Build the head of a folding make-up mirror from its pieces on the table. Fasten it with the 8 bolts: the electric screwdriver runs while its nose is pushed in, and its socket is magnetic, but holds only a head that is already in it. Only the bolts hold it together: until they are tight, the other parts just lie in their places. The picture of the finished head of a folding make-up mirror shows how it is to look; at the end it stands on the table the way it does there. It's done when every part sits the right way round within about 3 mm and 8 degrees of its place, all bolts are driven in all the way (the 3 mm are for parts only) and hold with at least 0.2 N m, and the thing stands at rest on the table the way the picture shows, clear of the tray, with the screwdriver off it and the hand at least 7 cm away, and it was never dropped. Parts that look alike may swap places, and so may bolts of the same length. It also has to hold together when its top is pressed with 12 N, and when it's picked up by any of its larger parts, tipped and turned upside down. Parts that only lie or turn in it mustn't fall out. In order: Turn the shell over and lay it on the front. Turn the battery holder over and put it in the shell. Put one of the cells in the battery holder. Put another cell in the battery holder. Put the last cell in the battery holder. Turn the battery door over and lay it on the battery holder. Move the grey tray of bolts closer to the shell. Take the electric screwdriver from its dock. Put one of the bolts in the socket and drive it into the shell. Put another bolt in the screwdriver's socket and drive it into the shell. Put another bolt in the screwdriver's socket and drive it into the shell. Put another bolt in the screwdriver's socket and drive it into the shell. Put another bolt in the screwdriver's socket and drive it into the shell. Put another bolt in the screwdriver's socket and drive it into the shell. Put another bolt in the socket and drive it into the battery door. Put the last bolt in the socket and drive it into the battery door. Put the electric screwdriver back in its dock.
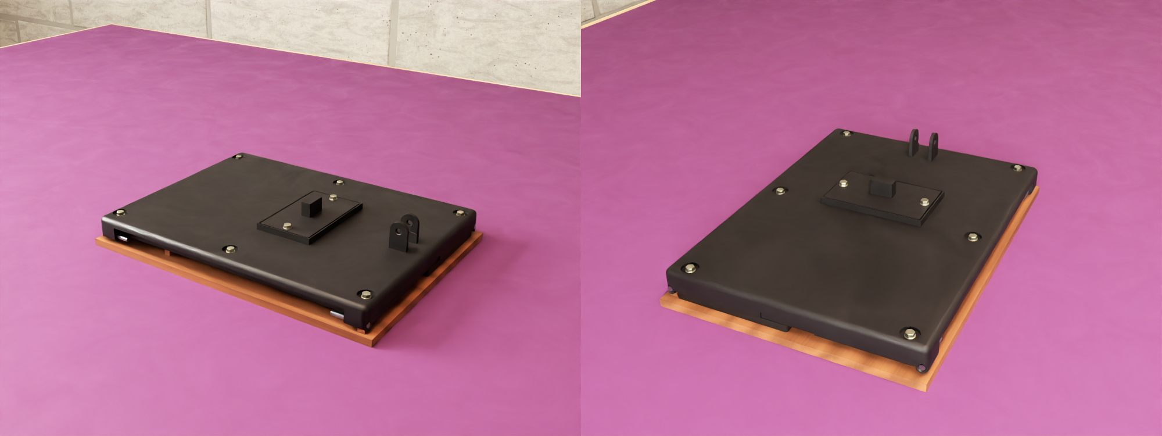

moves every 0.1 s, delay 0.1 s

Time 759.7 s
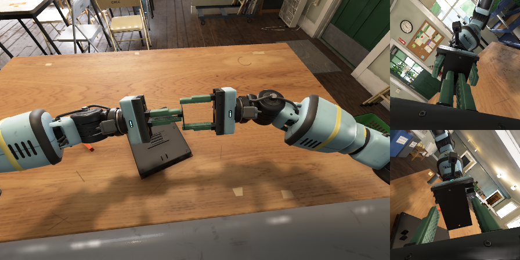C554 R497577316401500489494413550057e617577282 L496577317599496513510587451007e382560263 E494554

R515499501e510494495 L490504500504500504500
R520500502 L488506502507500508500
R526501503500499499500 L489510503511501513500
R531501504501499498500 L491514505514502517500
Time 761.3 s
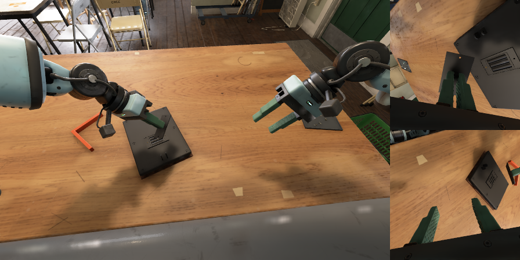C554 R555589317450587493413451508057e640546269 L478601326554584507424545547007e400514278 E494554

R538510500507491472500 L488515507507519522500e517505512
R537509499506491473500 L488515507506520522500e516509512
R532506499504492477500e496493506 L488514507505521521500e518510513
R525505500502494482500 L489513506503520521500e518511513
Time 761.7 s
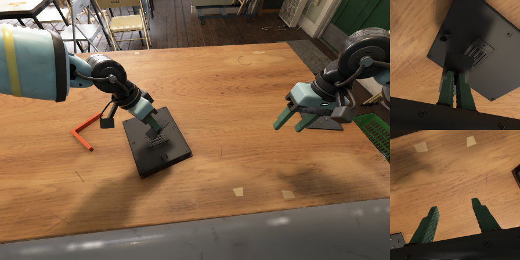C554 R572592317488599498401488494057e639543271 L472607329525597503433515573007e408517283 E494554

R516503500502496488500 L490513506502518519500
R509503499500497493500 L491517505501516515500
L494518503500512511500e514512509
R500500500500500499500 L497515502500507507500e507516506
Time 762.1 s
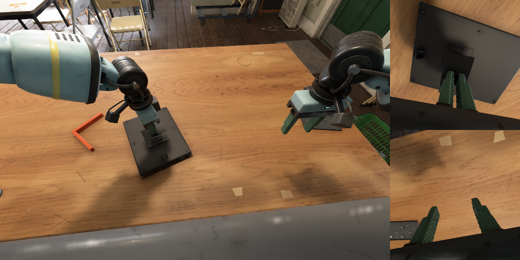C554 R577594317500600499401500489057e638542272 L469614331502600501451500587007e416522287 E494554

Re500499500 L499512500500504504500
L500506501e502505501
R500501500
R500502500 L499505499
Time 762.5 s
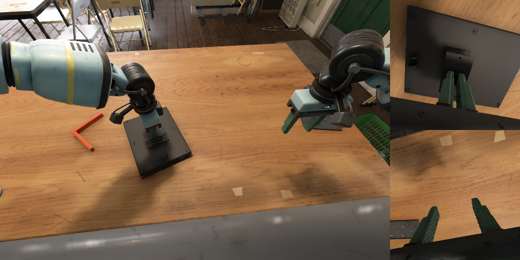C554 R576595318501600499401501489057e638543273 L468620332499600501454498589007e417527289 E494554

hold
hold
hold
hold
hold
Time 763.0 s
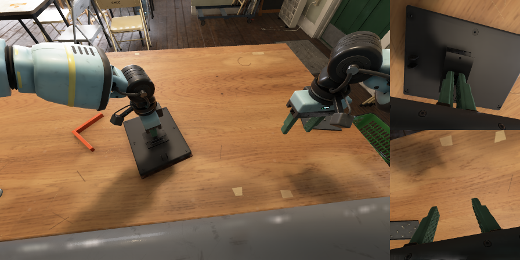C554 R576595318501600499401500489057e638543272 L468620332499600501454498589007e416527289 E494554

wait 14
L500502500500500499500
L501505500499500499500
L501509500498500498500
L502512500498500497500
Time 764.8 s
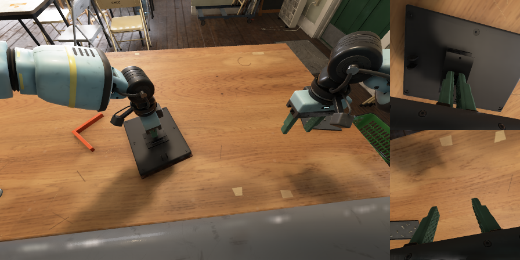C554 R576595318501600499401500489057e638543272 L469622332501600500454501589007e416529289 E494554

L501513500499500497500
L501511500499500498500
L501509500499500499500
L501506501
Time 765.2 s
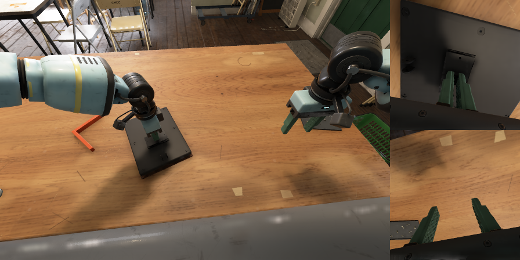C554 R576595318501600499401500489057e638543272 L469627332504600498454504589007e416533290 E494554

L500504500
L498502500
hold
L498500501
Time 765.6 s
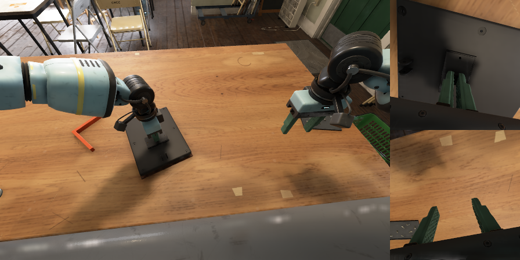C554 R576595318501600499401500489057e638543272 L469628332504600498454504589007e416534290 E494554

L498500501
L498501500501500502500
L498502500502500503500
L498502500502500504500
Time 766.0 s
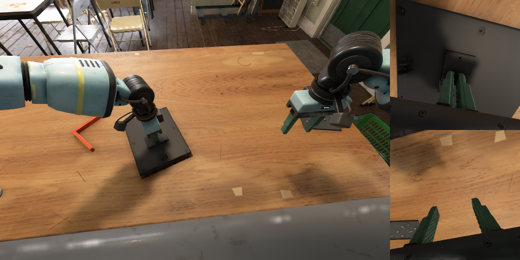C554 R576595318501600499401500489057e638543272 L468628332502600499454502589007e416534290 E494554

L498502500
L499502500501500502500
hold
hold
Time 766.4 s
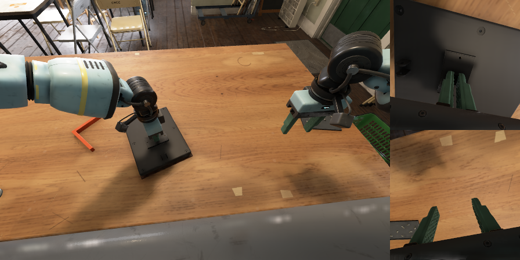C554 R576595318501600499401500489057e638543273 L468629332499600501454499589007e418533290 E494554

hold
hold
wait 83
L498501500500500500514
L498501500500500500509
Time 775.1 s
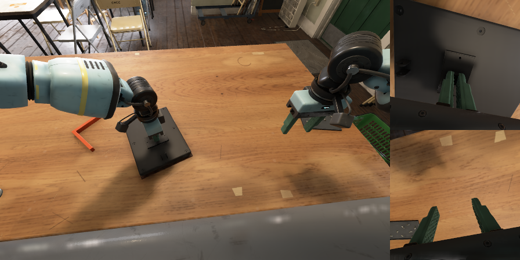C554 R576595318501600499401500489057e638543272 L468629332499600501454499589016e418533290 E494554

L500501500
hold
L501499500
L500498499
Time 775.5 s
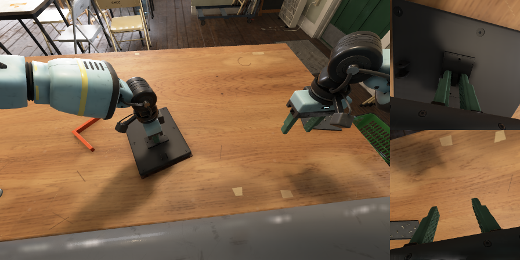C554 R576595318501600499401500489057e638543272 L468629332499600501454499589016e418533290 E494554

L500495499
L500491500
L499486500
L494482496
